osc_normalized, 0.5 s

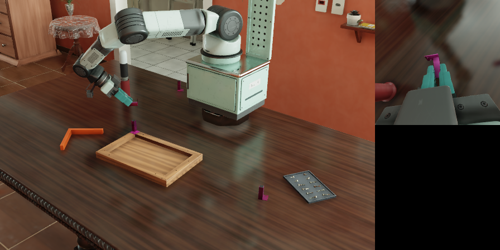R 250 -307 63, -50 51 -71, 69 72 3, 12. Camera 1365 983 815, -67 -58 -46, -65 76 0

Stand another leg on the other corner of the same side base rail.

[-0.004, 0.061, 0.049, 0.227, -0.100, 0.474, 1.00]
